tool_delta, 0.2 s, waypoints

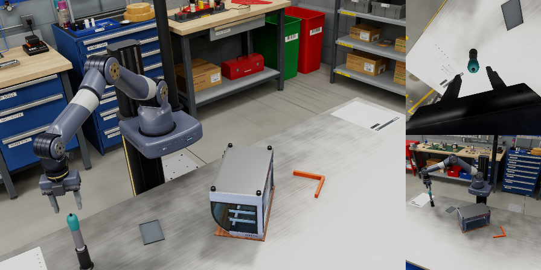R -494 819 1039, 0 100 0, 99 0 15, 60. Base. Camera 1088, -4 50 87, 100 9 0

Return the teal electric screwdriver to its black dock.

done
